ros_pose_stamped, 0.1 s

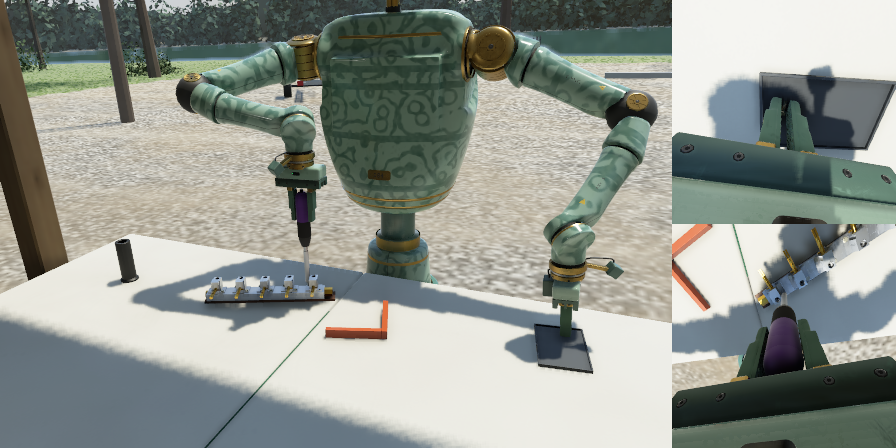R 309 -130 213, 1 0 -100, 7 -100 0, 33. L 275 458 19, 0 8 -100, 100 -2 0, 8. Base. Camera 1300 437 618, -84 -41 -35, -42 91 -4
right_pose: {position: {x: 0.3088, y: -0.1302, z: 0.2131}, orientation: {x: -0.999, y: -0.033, z: -0.007, w: 0.002}}
right_gripper: {position: 0.0326}
left_pose: {position: {x: 0.2750, y: 0.4576, z: 0.0194}, orientation: {x: -0.712, y: -0.701, z: -0.028, w: 0.030}}
left_gripper: {position: 0.0083}
base: {forward: 0.0000, left: 0.0000, turn_left: 0.000}

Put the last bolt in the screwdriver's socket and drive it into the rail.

right_pose: {position: {x: 0.3089, y: -0.1299, z: 0.2139}, orientation: {x: -0.999, y: -0.033, z: -0.005, w: 0.000}}
right_gripper: {position: 0.0000}
left_pose: {position: {x: 0.2800, y: 0.4583, z: 0.0160}, orientation: {x: -0.712, y: -0.701, z: -0.029, w: 0.030}}
left_gripper: {position: 0.0000}
